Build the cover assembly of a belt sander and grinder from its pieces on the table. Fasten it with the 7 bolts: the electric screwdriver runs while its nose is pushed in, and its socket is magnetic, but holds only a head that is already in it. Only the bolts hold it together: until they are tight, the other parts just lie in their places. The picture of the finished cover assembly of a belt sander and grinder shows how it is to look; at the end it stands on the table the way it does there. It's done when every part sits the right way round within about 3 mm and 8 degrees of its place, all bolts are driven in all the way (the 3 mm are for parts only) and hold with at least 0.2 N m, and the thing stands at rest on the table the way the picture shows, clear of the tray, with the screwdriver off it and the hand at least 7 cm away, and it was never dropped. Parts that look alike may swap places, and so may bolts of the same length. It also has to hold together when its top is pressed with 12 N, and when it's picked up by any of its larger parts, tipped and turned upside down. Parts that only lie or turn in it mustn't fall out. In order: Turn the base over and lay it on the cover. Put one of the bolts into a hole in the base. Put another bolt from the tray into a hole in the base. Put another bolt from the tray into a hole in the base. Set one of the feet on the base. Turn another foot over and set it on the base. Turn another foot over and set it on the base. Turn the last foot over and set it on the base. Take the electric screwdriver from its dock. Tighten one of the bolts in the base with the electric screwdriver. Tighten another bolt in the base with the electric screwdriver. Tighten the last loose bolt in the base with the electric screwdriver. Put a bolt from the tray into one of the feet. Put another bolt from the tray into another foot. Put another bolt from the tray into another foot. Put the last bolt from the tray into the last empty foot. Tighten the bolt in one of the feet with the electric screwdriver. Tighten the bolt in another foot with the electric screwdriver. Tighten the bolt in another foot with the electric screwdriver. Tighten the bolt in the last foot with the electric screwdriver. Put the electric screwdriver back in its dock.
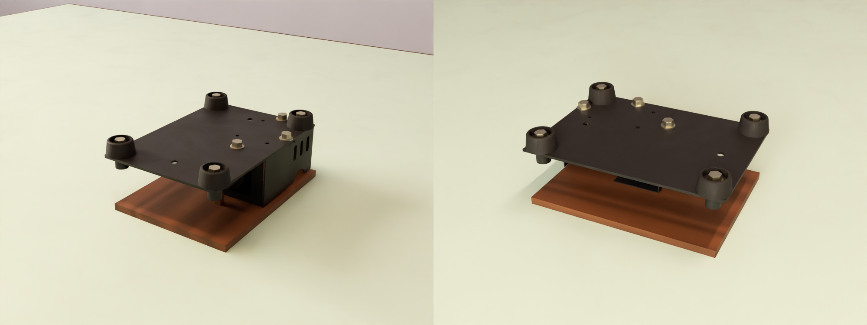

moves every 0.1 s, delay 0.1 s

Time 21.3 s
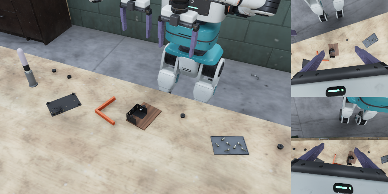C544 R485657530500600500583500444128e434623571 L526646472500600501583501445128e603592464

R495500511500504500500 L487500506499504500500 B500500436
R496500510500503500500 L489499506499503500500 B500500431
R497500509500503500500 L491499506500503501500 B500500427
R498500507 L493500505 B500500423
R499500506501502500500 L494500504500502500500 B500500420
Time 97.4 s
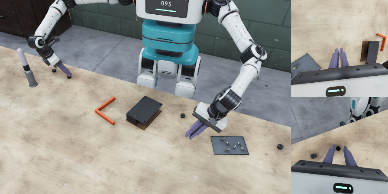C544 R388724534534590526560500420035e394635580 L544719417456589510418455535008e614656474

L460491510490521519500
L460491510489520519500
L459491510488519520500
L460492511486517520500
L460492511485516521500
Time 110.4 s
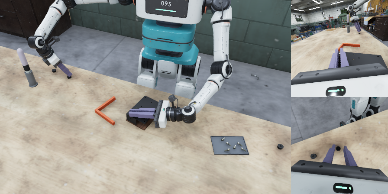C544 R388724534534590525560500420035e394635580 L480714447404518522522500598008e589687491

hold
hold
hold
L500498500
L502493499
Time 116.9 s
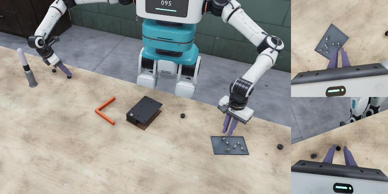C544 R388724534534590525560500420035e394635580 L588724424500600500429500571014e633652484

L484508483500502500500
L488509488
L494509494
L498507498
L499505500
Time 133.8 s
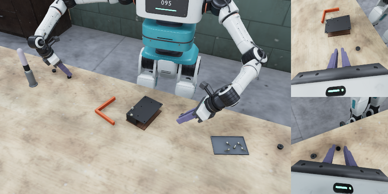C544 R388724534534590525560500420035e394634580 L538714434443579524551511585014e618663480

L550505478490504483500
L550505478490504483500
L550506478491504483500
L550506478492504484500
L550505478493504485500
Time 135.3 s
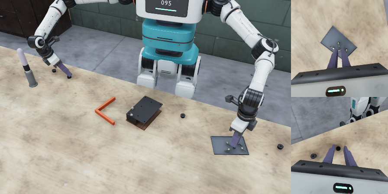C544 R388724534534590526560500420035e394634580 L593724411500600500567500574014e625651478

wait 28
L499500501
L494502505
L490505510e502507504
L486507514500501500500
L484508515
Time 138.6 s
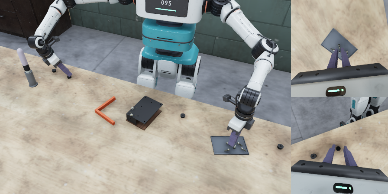C544 R388724534534590526560500420035e394635580 L590725413500600500567500574014e626652479

L488509511500501500500
L494509506
L498508502
L500506501
L500504500
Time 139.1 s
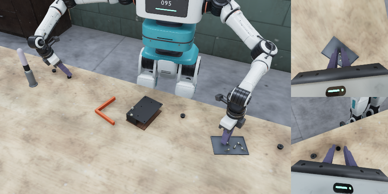C544 R388724534534590526560500420035e394635580 L585729418500600500568500573014e626655480

L500503500
L500502500
L500502500
L500502500
L500502500500500500495
hold
hold
L500502500500500500504
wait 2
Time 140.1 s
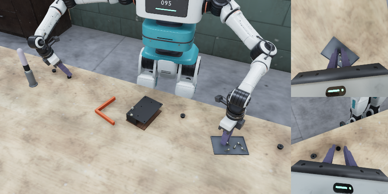C544 R388724534534590525560500420035e394635580 L585731418500600500568500573014e626655480

hold
L500502500500500500515
L500502500500500500495
hold
hold
hold
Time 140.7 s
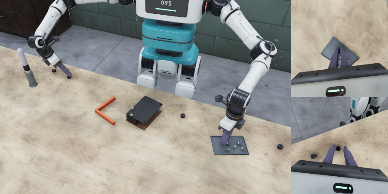C544 R388724534534590525560500420035e394635580 L585731418500600500568500573009e626655480

L501502501500500500493
hold
hold
hold
hold
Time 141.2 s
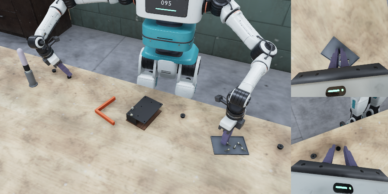C544 R388724534534590525560500420035e394635580 L585731418500600499568501573008e626655481

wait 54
L500498500
L499490500
L493483502501499502500
L483481508503498506500
L471483515506497511500
L460484521508496515500
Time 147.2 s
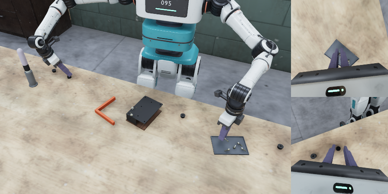C544 R388724534534590526560500420035e394635580 L580724420493600502567503574008e627654480

L453485524509495518500
L450486524509495519500
L450487524510495520500
L452488524512495520500
L454489523512495520500
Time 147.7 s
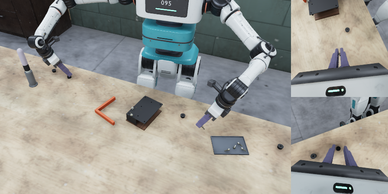C544 R388724534534590525560500420035e394635580 L554716433460590517557511581008e627657481

L455490521512495521500
L455490522513495521500
L455488523513496520500
L454487523513496520500
L454487522513496519500
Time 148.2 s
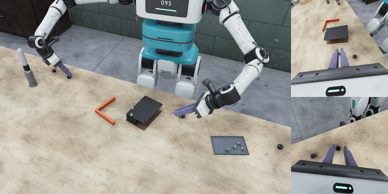C544 R388724534534590526560500420035e394635580 L530710445428563530546510588008e623666485

L455488523514497519500
L454490524513498518500
L456493522512498517500
L459496520511498515500
L468501516508499511500
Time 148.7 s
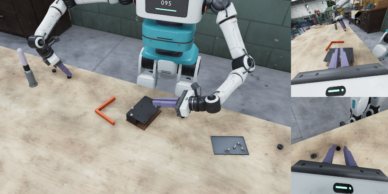C544 R388724534534590526560500420035e394635580 L505705457411528538539502592008e613679490

L479507510
L489509504
L496506501
hold
hold
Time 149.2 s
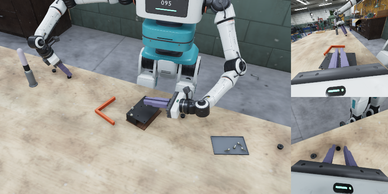C544 R388724534534590526560500420035e394635580 L497707461410519538539500592008e605684492

hold
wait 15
L496500502
L489500505
L486501507
L487504506
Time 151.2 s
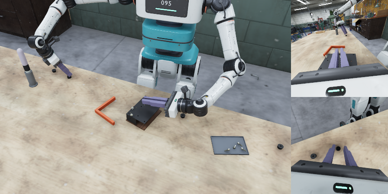C544 R388724534534590526560500420035e394635580 L494707462410520538539500592008e604684492

L491506503
L496506501
L499505500
L500504500
L499503500
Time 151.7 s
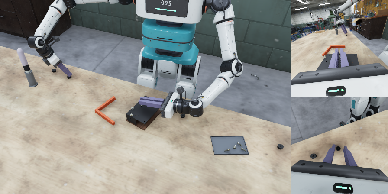C544 R388724534534590526560500420035e394635580 L491710463410520538539500592008e601686493

L499502500
L499502500
L500502499
L500502500
L500502500
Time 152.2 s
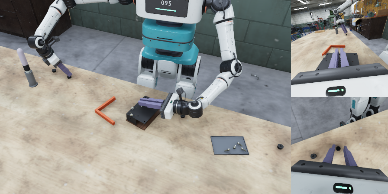C544 R388724534534590526560500420035e394635580 L491711463410520538539500592008e601686493

L500502500
hold
L500501500
hold
L500500500
hold
L500501500
L500503500
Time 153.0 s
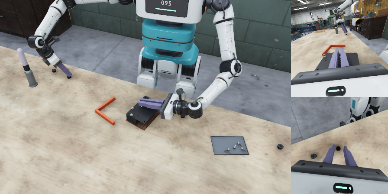C544 R388724534534590526560500420035e394635580 L491712463410520538539500592008e600686493

L500504500
L500505500
L500504500
hold
hold
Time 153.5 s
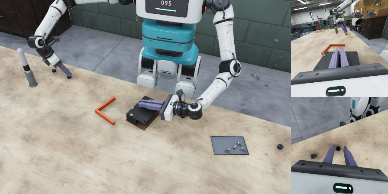C544 R388724534534590525560500420035e394635580 L491714463410519538539500592008e600686493

hold
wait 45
L500501499500500500506
R500504502
R501508504 L500500499
R501510504 L503494499
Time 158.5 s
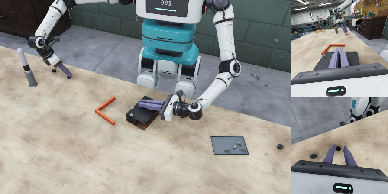C544 R388725535534590526560500420035e394635580 L491714463410519539539500592008e599686493

R501510502 L506487498
R500509501 L516484495
R500509500500500500464 L527485491
R501506500 L536486488
L542487486
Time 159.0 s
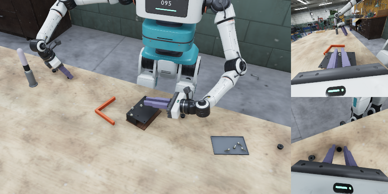C544 R388729536534590526560500420035e394636579 L498708461410520538539500592014e606684493

L545487484
L545486483
L545487483
L544488483
L542490484
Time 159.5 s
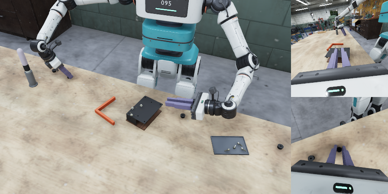C544 R388730536534590526560500420022e394636579 L524700451410520538539500592014e618678492

L539490486
L530492490
L520494493
L510498497
hold
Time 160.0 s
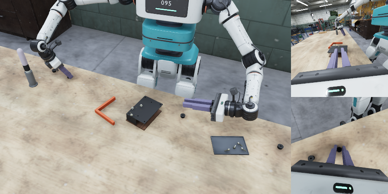C544 R388730536534590526560500420022e394636579 L540696445410519538539500592014e624673491

hold
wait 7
L500500500500499500522
R500493500 L506501498501498498500
R501485500 L514502495501498495500
R508482493500502501500 L525505492502496490500
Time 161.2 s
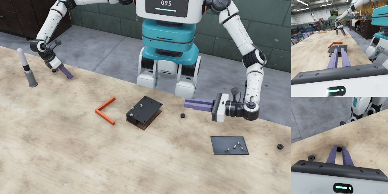C544 R388730536534590526560500420022e394636579 L541696446409520538538500592014e625672491

R517484484500505502500 L534510489503493486500
R528486475500508502500 L541512486503491484500
R536488470499511502500 L545513485504489483500
R538490466499512502500 L548513485504488483500
R537490465499513502500 L548512485503487484500
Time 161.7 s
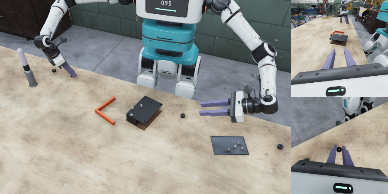C544 R399721526533592521550502413022e394634580 L560701439413541526523486596036e636664494

R537491465499514501500e500499486 L548512484502486485500
R538492466499514501500 L548512483502485485500e518483511
R538493465498514501500 L547511483502484486500
R538493465499515501500 L546510483501484487500
R538492465499516501500e502501479 L548509483500484487500
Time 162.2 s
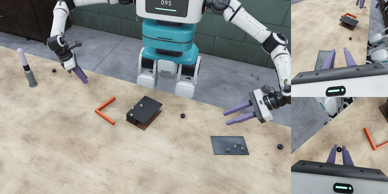C544 R420716507534593511527502404022e394636572 L587708430423564507491479597036e646654500

R538494466499516501500 L549511484500483488500
R538494466498516500500 L549512484499482489500
R539494465498516500500 L548511483498481490500
R539494465499516500500 L548509482498481491500
R539493466499516499500 L549508483497481492500
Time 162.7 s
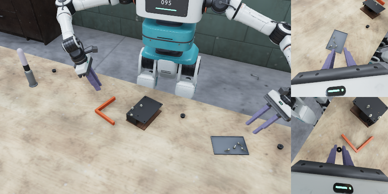C544 R441713488534594499497500400022e396638559 L613713421440578483456485588036e653645506

R538493466498516499500e509501471 L549508483496481493500
R538493466498516499500 L548507484495481494500
R539495465499515498500 L543508486495482496500
R539496464499514497500 L537508488496485497500
R538497464499514498500 L524510492497490498500
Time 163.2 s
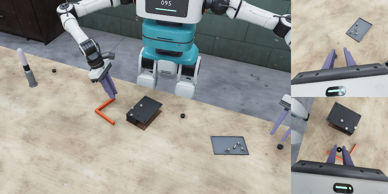C544 R462709469534593488468499405022e402640542 L639717413459582460427497568036e657640511

R538497465498514498500 L510513496
R538498466498513497500 L503510499500499499500
R538498466498513497500
R534499469499511497500
R530501472499510498500 L500500500
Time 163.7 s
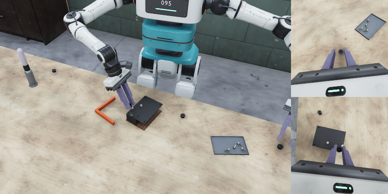C544 R483708450534592478446500416022e415643525 L645722410465582454421500561036e657642511

R520506481499506499500
R510511491499502499500
R503510498
hold
hold
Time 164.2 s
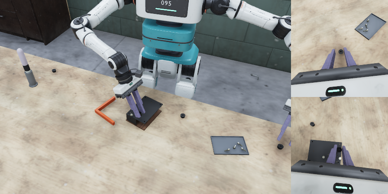C544 R492711441534590474438501422022e423645518 L645722410465582454421500561036e657642511

R500500500
hold
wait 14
R505501497
R511502492
R514504490500501501500
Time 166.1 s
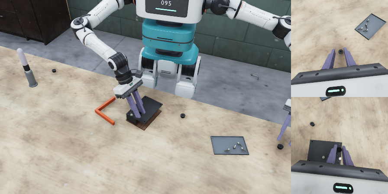C544 R493712441534590474438501421022e424645517 L645722410465582454421500561036e657642511

R513507490
R508509493499500500500
R503509497
R500507499
R500504500
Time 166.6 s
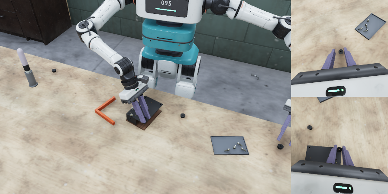C544 R498715437533591474438500422022e429647513 L645722410465582454421500561036e657642511

R500502500
R500501500
R500502499
R500502499500500500514
R500501500500500500507
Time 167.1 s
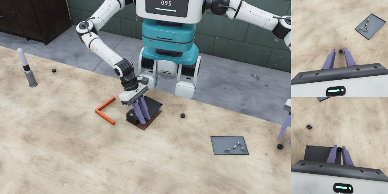C544 R498717437533590473438500422022e430648514 L645722410465582454421500561036e657642511

hold
hold
hold
hold
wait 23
R500495500 L498503499
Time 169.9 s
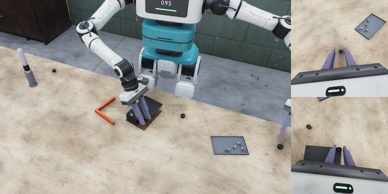C544 R498717437533590473438500422029e430648514 L645722410465582454421500561036e657642511

R500488499500500500507 L495507498
R499484501502504497500 L495510497
R496483505504510492500e487494507 L497511498
R493484510507517486500 L498511499
R492484513511523482500 L499510500500500500464
